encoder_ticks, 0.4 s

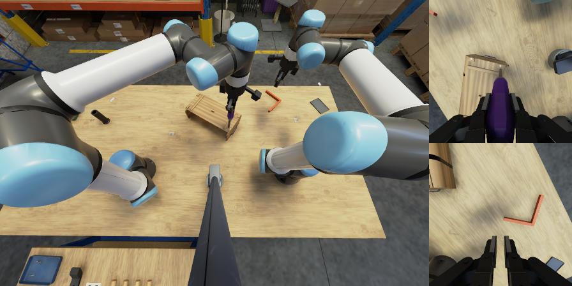R joints -7 -10 112 102 89 -62, 482 -330 261, 0 1 -100, 83 -56 -1, 11. L joints 52 4 89 93 90 123, 274 -72 331, 0 -2 -100, -94 33 -1, 28. Camera -103 0 839, 38 0 -93, 1 -100 0
1974,1934,3321,3206,3064,1341,11,2639,2089,3059,3104,3073,3444,28

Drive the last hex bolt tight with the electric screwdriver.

1974,1934,3321,3206,3064,1341,11,2643,2096,3063,3115,3072,3448,0
